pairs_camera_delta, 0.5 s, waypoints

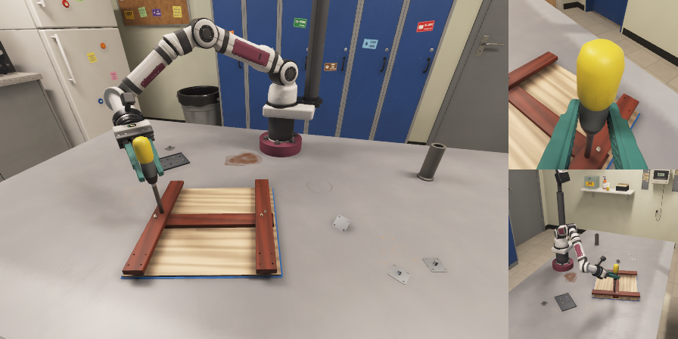R -233 8 529, 49 79 -36, -84 31 -46, 29. Camera 434, -2 -85 -52

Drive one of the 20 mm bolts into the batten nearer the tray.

position x=+1 y=-6 z=-5 rotation rx=+0.0 ry=-0.1 rz=+0.2 grip=-29
